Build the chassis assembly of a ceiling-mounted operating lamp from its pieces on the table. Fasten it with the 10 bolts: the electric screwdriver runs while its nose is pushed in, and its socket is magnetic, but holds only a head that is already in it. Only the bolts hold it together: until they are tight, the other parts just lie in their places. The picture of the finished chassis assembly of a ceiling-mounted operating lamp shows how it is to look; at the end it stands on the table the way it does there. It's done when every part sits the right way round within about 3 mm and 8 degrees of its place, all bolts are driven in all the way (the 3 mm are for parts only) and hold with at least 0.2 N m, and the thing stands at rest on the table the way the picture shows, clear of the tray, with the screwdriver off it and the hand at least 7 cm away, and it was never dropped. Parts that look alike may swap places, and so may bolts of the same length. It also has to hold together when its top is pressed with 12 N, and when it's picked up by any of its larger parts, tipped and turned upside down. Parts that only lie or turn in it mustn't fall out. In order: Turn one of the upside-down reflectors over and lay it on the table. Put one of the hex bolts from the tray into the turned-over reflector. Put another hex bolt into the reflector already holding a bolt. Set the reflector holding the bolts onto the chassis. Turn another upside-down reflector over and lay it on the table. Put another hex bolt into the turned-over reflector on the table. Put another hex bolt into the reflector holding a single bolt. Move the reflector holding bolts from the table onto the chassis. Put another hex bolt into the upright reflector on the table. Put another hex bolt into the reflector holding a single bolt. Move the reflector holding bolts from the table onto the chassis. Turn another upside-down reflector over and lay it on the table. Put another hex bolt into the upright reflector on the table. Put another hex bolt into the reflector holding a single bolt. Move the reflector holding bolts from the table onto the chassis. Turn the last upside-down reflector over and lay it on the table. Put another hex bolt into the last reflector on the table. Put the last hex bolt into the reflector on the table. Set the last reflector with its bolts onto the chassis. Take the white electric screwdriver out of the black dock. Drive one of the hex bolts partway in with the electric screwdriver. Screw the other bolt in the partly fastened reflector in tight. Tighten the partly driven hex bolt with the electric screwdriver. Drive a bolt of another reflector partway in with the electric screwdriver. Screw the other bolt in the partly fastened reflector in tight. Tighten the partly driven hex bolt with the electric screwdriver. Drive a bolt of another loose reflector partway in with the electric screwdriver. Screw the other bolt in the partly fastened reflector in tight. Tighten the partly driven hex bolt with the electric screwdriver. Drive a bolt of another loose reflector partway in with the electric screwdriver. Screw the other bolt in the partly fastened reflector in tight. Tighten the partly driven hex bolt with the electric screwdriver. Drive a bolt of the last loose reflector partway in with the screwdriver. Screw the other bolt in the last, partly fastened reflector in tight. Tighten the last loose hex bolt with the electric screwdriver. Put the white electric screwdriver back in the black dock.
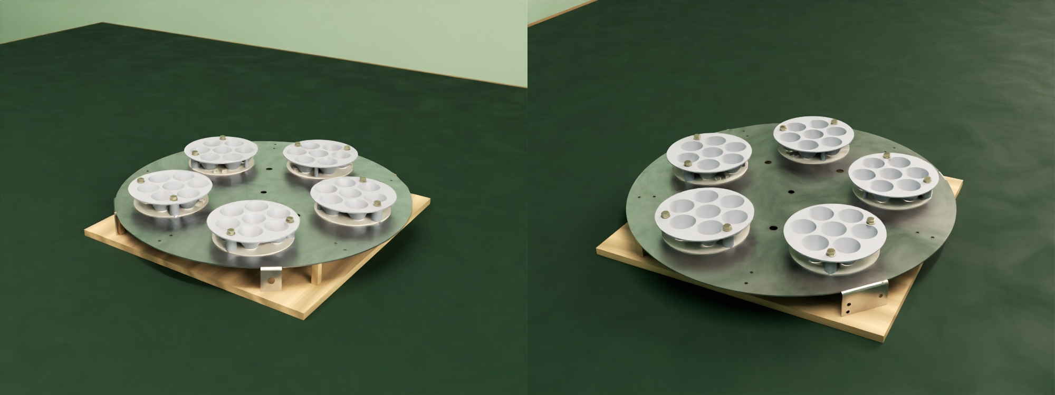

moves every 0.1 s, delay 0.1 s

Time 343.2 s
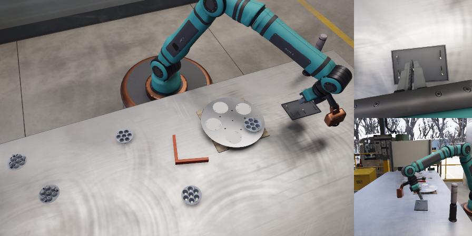C551 R636746472485593533589498545006

R450489460485492492500
R450489460485492492500
R450489460486491492500
R450490461486491492500
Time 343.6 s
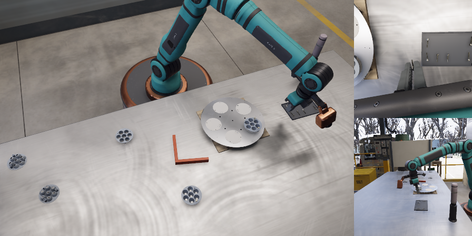C551 R619742457493599515584498554006

R451490460486491491500
R450491459486492491500
R450491459487492490500
R449493459487492490500
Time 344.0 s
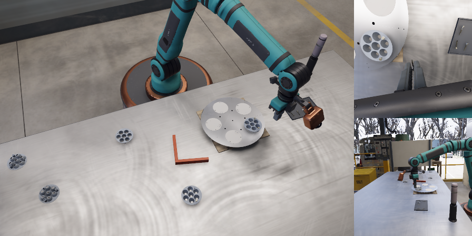C551 R601739443503600499578498563006

R450493459487491489500
R451494459488491489500
R451496460488491489500
R451497460488492489500
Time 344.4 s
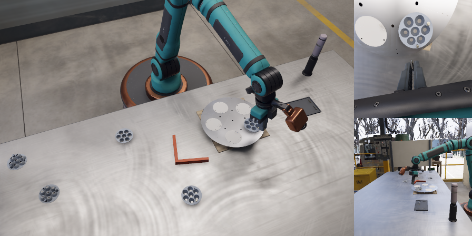C551 R584737427518597486570498571006

R451498461489492489500
R451498461489492488500
R451500462490492488500
R451500462490492487500
